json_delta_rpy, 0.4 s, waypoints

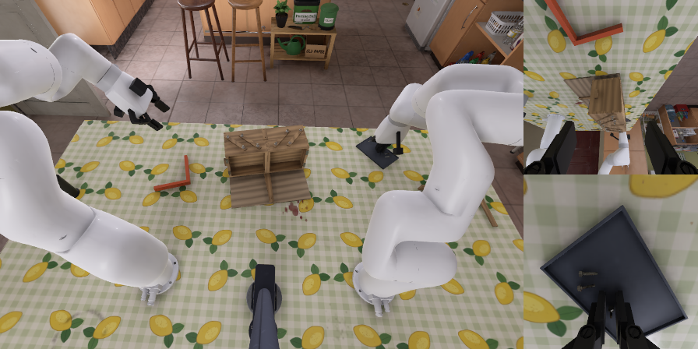R 579 -463 28, 0 0 -100, -5 100 0, 11. L 479 353 256, 0 -57 -82, 100 0 0, 75. Camera -89 3 796, 55 2 -83, 4 -100 0

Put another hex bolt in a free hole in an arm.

{"right": {"position": {"x": 0.0, "y": 0.1, "z": -1.0}, "grip": 0.00}, "left": {"position": {"x": 0.0, "y": 0.1, "z": 0.1}, "rotation": {"roll": 0.0, "pitch": -0.2, "yaw": -0.5}}}
